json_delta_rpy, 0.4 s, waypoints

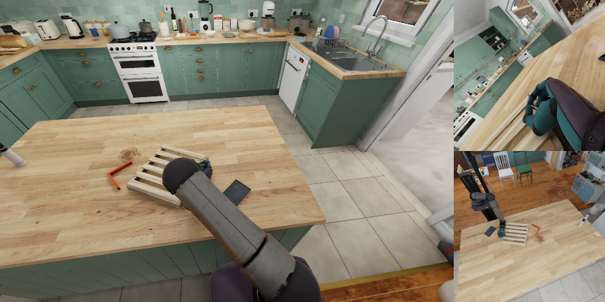R 658 206 55, 94 33 -12, 34 -94 2, 0, tips 18 37 106, 19 53 108, 6 44 69, -10 41 62, -21 40 55. Base. Camera 23 145 767, 70 -9 -71, -13 -99 0

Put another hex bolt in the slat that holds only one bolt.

{"arm": {"position": {"x": -4.6, "y": -3.3, "z": 1.1}, "thumb": {"thumb_x": 0.4, "thumb_y": 1.0, "thumb_z": -0.3}, "index": {"index_x": -0.1, "index_y": -1.3, "index_z": -1.0}, "ring": {"ring_x": 0.0, "ring_y": 0.1, "ring_z": -0.1}, "little": {"little_x": 0.1, "little_y": 0.0, "little_z": -0.1}}}
